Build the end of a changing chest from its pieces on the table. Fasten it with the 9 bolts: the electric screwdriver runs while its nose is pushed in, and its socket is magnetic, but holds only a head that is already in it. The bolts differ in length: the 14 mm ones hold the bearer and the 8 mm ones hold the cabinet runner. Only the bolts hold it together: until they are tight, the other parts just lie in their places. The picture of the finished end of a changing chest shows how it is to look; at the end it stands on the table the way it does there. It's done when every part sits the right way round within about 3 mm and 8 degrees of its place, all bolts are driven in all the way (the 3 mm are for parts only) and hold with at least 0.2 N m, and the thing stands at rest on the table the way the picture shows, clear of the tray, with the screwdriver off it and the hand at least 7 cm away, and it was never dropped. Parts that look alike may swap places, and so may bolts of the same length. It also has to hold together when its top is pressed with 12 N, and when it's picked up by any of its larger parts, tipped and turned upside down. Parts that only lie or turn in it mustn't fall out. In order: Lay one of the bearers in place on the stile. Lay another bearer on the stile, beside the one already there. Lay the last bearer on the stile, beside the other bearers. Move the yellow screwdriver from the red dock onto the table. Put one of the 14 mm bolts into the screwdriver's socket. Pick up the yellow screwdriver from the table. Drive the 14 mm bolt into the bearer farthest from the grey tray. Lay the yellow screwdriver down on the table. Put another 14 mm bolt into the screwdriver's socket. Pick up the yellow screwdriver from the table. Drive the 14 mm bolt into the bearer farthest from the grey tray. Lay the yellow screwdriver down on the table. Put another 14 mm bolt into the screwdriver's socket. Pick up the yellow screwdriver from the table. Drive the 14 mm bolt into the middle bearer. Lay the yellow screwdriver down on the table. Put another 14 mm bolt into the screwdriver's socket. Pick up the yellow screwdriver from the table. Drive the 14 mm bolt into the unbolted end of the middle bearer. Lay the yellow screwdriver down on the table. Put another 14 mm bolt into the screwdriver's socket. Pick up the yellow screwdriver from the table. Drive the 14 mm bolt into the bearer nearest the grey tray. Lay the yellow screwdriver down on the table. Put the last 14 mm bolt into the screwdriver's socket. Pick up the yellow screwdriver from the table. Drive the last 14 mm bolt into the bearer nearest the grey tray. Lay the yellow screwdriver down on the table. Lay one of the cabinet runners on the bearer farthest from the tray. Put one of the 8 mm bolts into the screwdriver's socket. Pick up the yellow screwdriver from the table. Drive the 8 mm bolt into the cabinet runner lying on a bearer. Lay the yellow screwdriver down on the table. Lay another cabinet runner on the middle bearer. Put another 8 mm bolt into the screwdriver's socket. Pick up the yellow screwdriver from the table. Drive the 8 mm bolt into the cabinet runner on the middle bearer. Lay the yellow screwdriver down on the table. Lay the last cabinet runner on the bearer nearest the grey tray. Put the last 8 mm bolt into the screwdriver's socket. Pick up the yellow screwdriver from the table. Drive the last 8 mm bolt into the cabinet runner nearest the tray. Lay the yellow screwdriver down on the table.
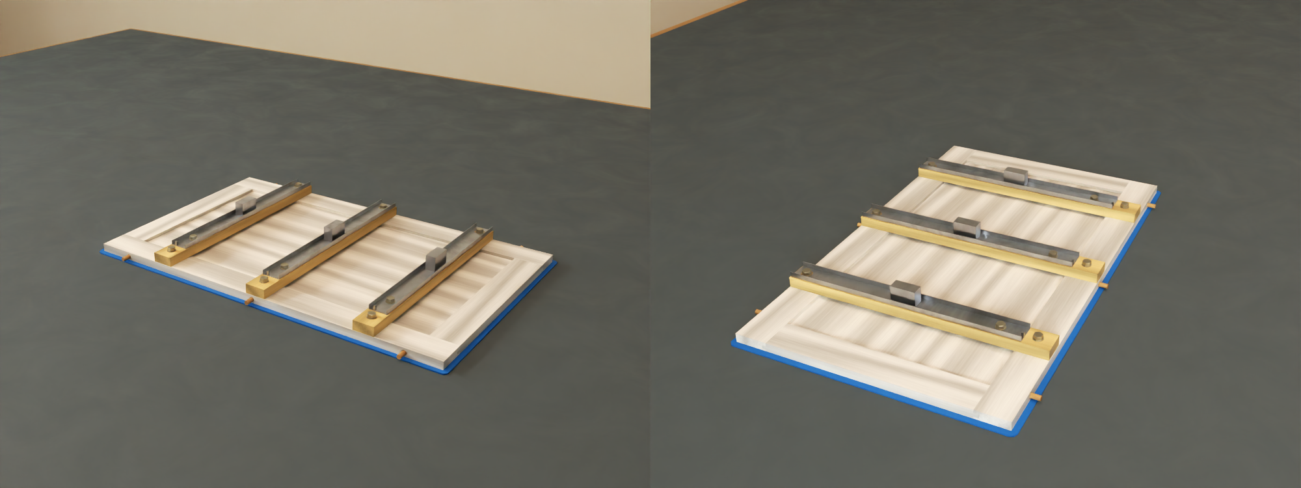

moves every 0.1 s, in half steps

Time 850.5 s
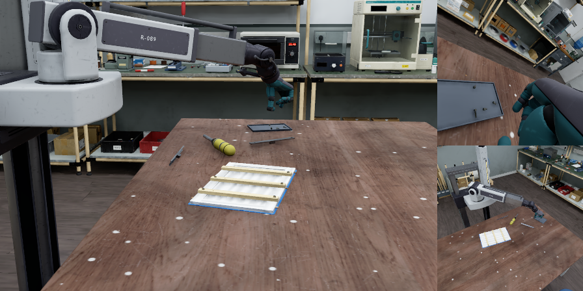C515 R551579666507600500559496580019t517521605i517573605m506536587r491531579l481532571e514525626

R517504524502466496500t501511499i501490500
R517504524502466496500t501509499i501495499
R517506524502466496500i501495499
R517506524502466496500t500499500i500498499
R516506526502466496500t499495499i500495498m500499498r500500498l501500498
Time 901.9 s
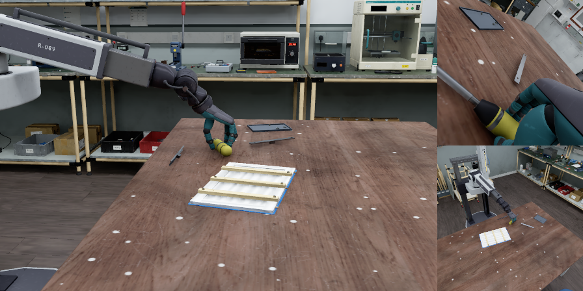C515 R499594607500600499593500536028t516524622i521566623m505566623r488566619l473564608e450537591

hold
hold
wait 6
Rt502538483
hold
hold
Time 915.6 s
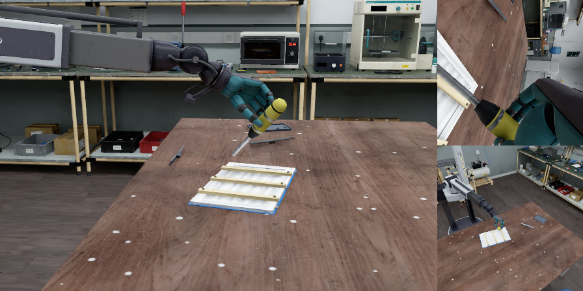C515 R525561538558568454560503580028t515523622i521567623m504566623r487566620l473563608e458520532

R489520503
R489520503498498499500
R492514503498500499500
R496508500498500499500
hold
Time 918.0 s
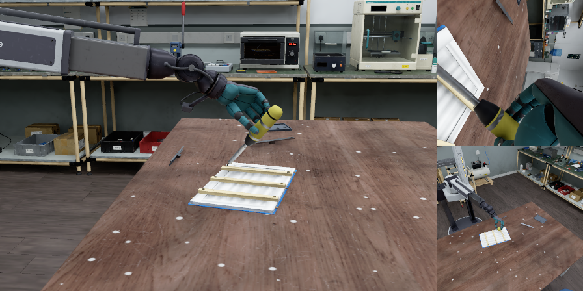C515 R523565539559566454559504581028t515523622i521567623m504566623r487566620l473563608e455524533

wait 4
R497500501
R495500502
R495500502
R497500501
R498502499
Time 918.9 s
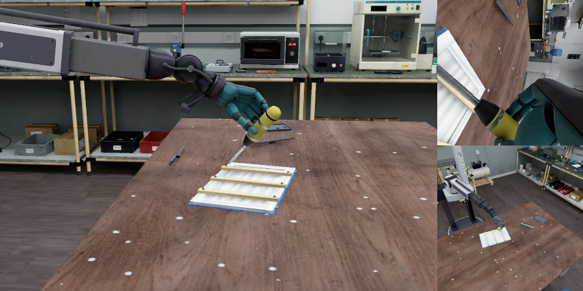C515 R522566540559566454559504581028t515523622i521567623m504566623r487566620l473563608e454525534

R501500498
R501500498
R503500499
hold
R500498500
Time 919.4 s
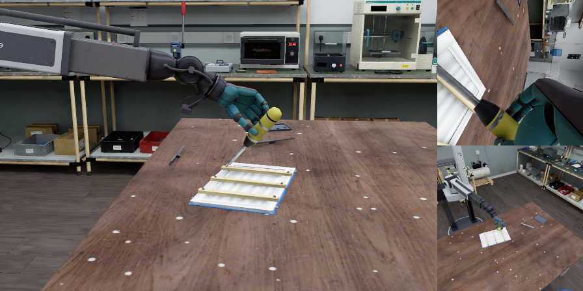C515 R523567540559566454559504581028t515523622i521567623m504566623r487566620l473563608e455525534

R498498499
R497498496
R496498494
hold
hold
R503500499
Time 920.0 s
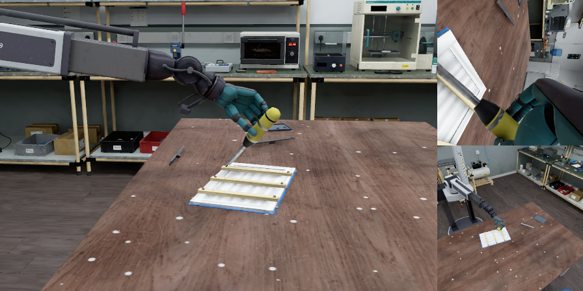C515 R522567540559566454559504581028t516523622i521567623m504566623r488565620l473563608e454525534

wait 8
Ri500488497
hold
hold
hold
hold
hold
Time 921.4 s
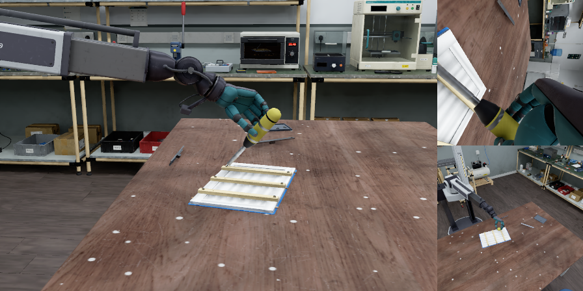C515 R522567540559566454559504581028t516523622i521567623m504566623r488566620l473563608e454525534

hold
hold
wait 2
R496496500497500496500
R491492504494500490500
R485488508491500487500
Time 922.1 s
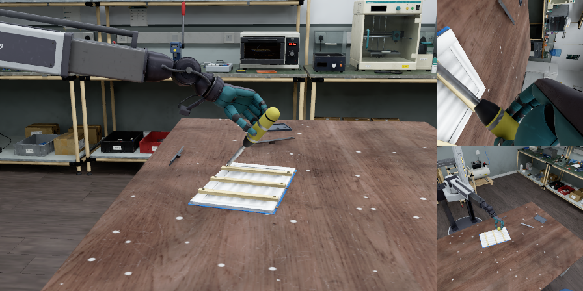C515 R522566540561563452559504581028t516523622i521567623m504566623r488566620l473563608e453526535

R480486512488500485500
R477484515485500481500
R475484519484500478500
R471484521482500477500
R469486522479500476500
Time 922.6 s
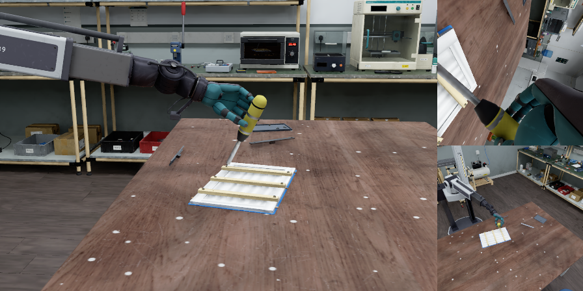C515 R516562545571545445560504580028t515523622i521567623m504566623r488565620l473563608e442529541

R468488524479500476500
R468492524480500474500
R468494524480500474500
R469496525479500476500
R471496521481500477500t500525491
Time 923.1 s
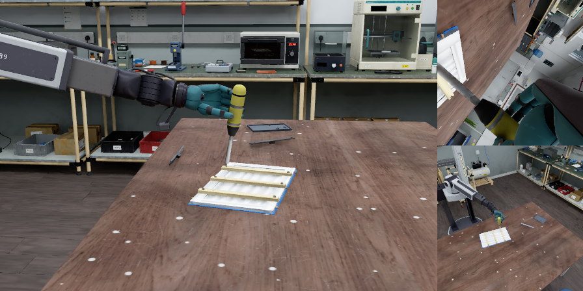C515 R507559551578516439561505579028t516523622i521567623m504566623r488565620l473563608e430538550

R475496519483500480500
R477498515486500484500
R483500511489500486500
R489502508492500489500
R495500504t499524492
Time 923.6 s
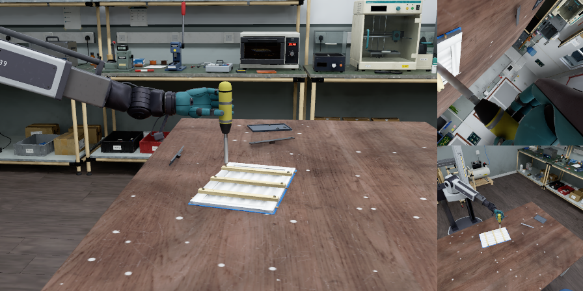C515 R501558556579497439561505579028t516524622i521567623m504566623r488565620l473563608e424545554

R498498499498500499500
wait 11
Rt498524492
hold
hold
hold
hold
hold
hold
hold
hold
hold
hold
R501502498
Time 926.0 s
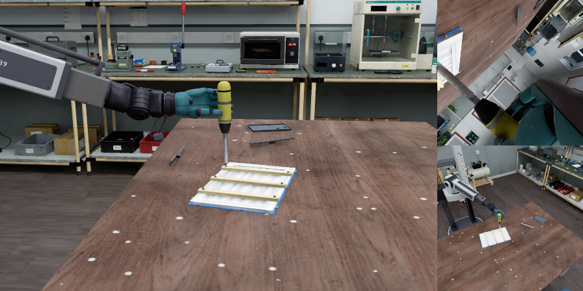C515 R501558556579496439561505579028t516524622i521567623m504566623r488565620l473563608e424545554

R501504498
R501506498
R501506498
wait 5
Rr501495498
hold
hold
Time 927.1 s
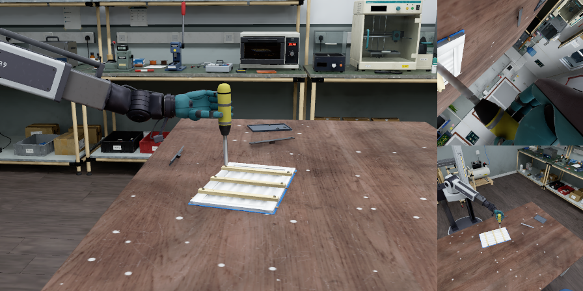C515 R501559556579496439561506579028t516524622i521567623m504566623r488565619l473563608e424546554

Rr501496499
Rr500497499
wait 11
Rt499527490i499486497m500490497
R502502496t501536484i499481495m500488495r501495499
R502504496t501538483i499480494m500487495
R501504498t502539482i500478493m501485494l500499500
R501506498t502538483r500494498
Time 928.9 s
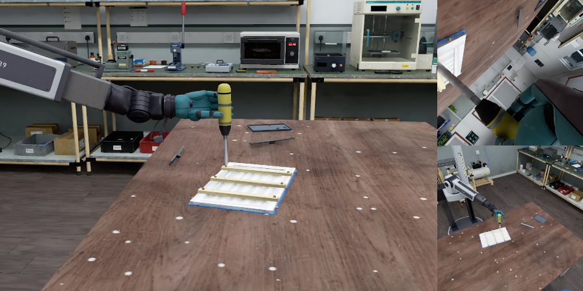C515 R501560556579496439561505579027t515524622i520567623m504566623r488566619l473563608e424547554

hold
hold
Rt502539482i499479494
R503504499
Rr501495499
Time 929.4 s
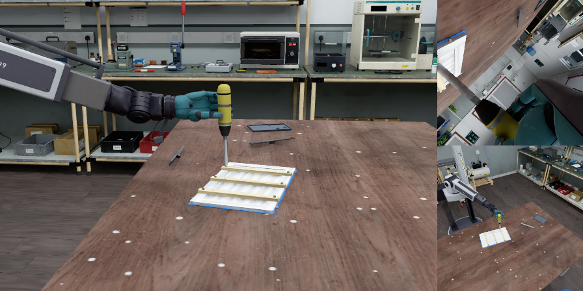C515 R501560556579496439561505579027t515524622i520567623m504566623r488566619l473562608e424547554

R501504498t503539482
R501506498
hold
hold
hold
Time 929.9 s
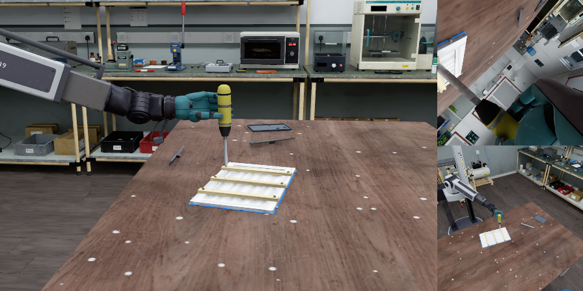C515 R501560556579496439561505579027t515524622i520567623m504566623r488566619l473562608e424548554

hold
hold
hold
hold
R501506498
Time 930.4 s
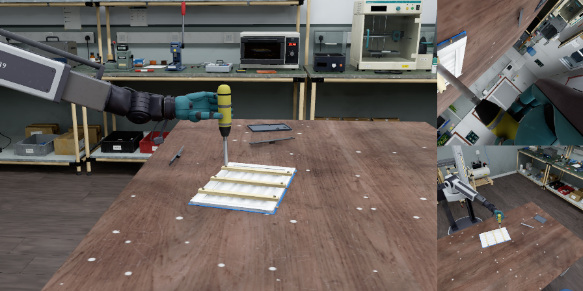C515 R501560556579496439561505579027t515524622i520567623m504566623r488566619l473562608e424548554

hold
hold
Ri501478493
Rt504539482
hold
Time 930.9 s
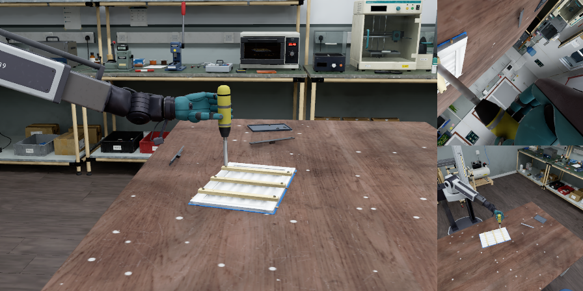C515 R501561556579496439561505579027t515524622i522566623m504566623r488566619l473562608e424548554

Ri499479494
R504506497
hold
hold
R501504498
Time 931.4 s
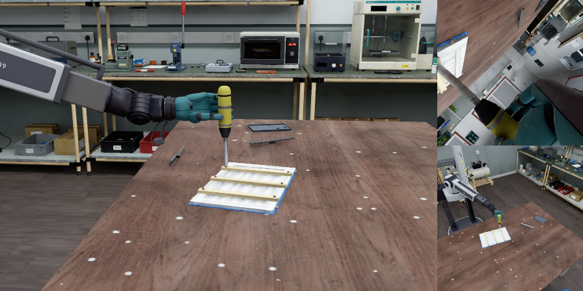C515 R501561556579496439561505579027t516524622i522566623m505566623r488565619l473562608e424548554

hold
hold
hold
hold
Ri498478493
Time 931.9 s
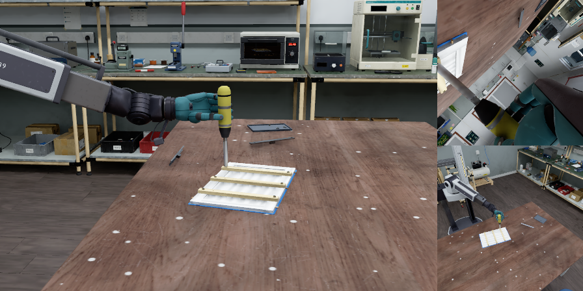C515 R501561556579496439561505579027t516524622i522566623m505566623r488565619l473562608e424548554

hold
hold
hold
R501504498r500495499
hold
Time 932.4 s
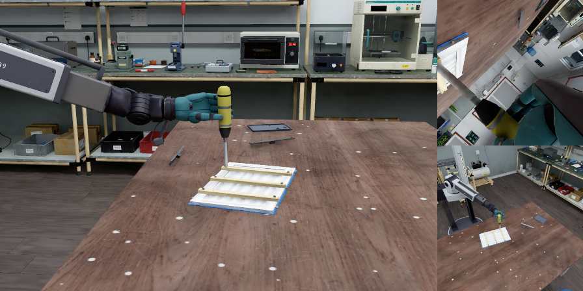C515 R501561556579496439561505579027t515524622i520566623m504566623r488565619l473562608e424548554

Rt504539482
R503506499
hold
hold
hold
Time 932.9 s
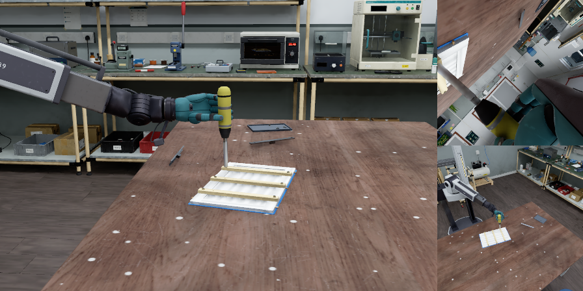C515 R501562556579496439561505579027t515524622i520566623m504566623r488565619l473562608e424549554

hold
hold
Ri501480494m500488495
Rt505541480m500487495r500495499
hold
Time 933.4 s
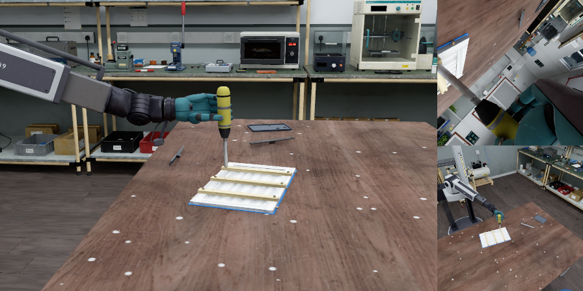C515 R501562556579496439561505579027t515523622i521566623m504565623r488565620l473562608e424549554

Rt505541480r500494498
Ri499479493
R501506498
hold
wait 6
Rt505539481i500479494
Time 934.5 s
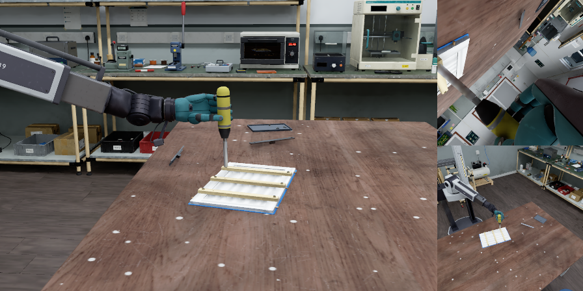C515 R501562556579496439561506579027t515524622i521566623m504565623r487565619l473562608e424549554

R504500497t504536485i500482495m500488496r501495499
R502498496t504533487i500484496m500489496
R504496497502500501500t503531488i499484496r500496499
R507494495504500505500t503530489i499485496m501490496r500495499
R516494486510500512500t503529489
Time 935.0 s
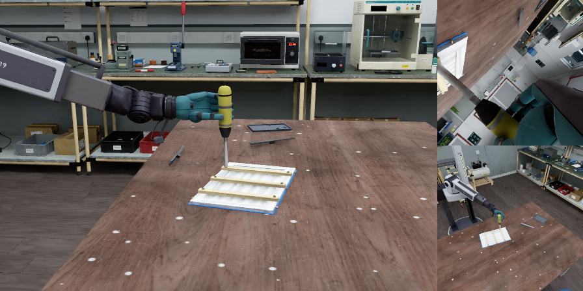C515 R502561556579498439561505579027t516524622i521566623m503566623r488566620l473562608e424547554

R525494477515500519500t503528490i500486497
R531496475519500523500
R533498474521500524500t502527491m500491497
R533500474521500524500
R533502474520500526500i499487497
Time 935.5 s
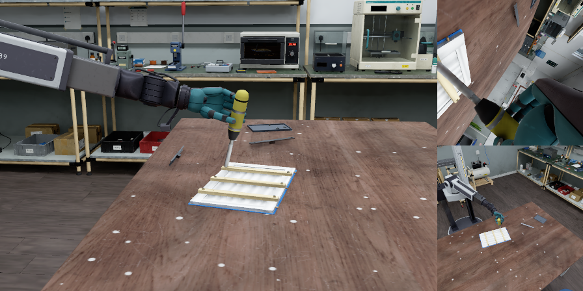C515 R510562549576527441560505580028t516523622i521566623m504565623r488565620l473562608e433537548

R530502477519500523500t501527491
R524500479517500520500
R515492488512500513500
R505484494
R501478498
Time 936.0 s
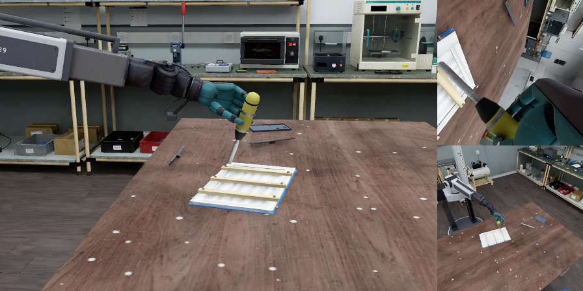C515 R514561546572542444560505580027t517524622i521567623m503565623r488564620l473562608e440530543

R498478499t499526491
R500484500
hold
hold
Rt498526491
R499498497
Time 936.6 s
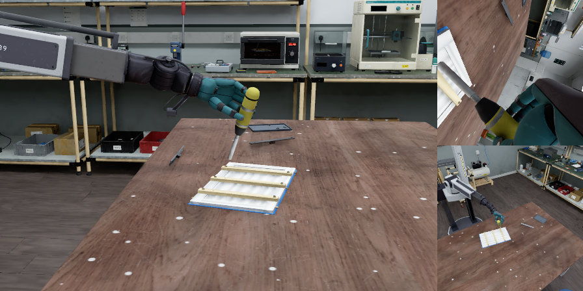C515 R514558546572542444560505580027t517524622i521567623m503565623r488564620l473562608e440527543

hold
hold
R500492504502500501500
R499482511504502505500t498526491
R496472525508506511500
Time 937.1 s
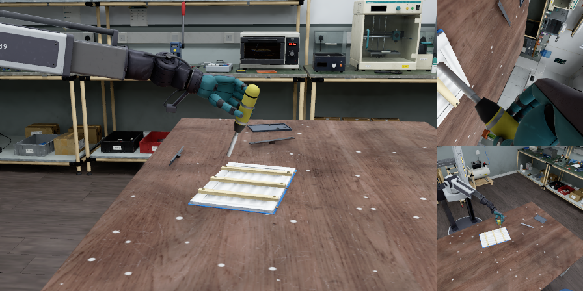C515 R514557547571544445560504580027t517524622i521567623m503565623r488564620l473562608e440525544

R493468539514510516500
R491476549517512520500t497526491
R492492552519512521500
R492506552520512522500
R492514554521512520500
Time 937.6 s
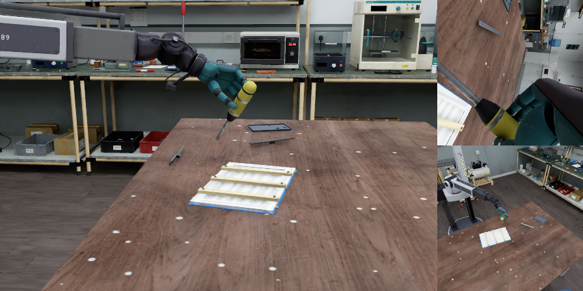C515 R511554562554566447568504573027t516524622i521567623m503565623r488565620l473562608e443516555

R493520553521512520500
R492524552521510520500
R492524552521510520500
R492524550522512518500
R493526553524512519500
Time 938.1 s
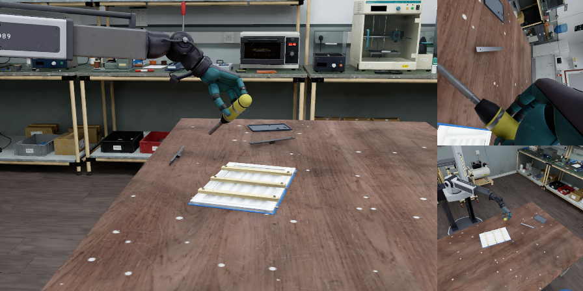C515 R508562576535583457575503566028t515523622i521567623m503565623r488565620l473562608e449515565

R491528554524512519500
R491528554523512516500
R492530552523512516500
R492532552525512517500
R492532552526512515500
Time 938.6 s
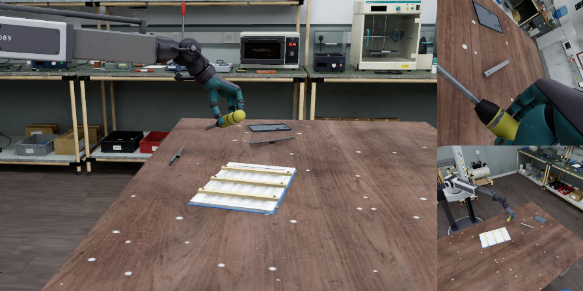C515 R505571590519594471581502558028t515523622i521567623m503565623r488565620l473562608e453519573

R492532550527512514500
R491536549527512514500
R490544546524512515500
R491550545523510512500
R493552537520508510500
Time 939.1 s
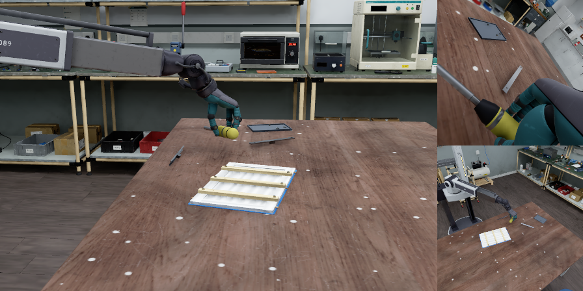C515 R502584606503600493587500549028t515523622i521567623m503565623r488565620l473562608e456528579

R494552524514506507500m501491497
R498538513
R500524504t500526491
R500508500
R501502498502500501500
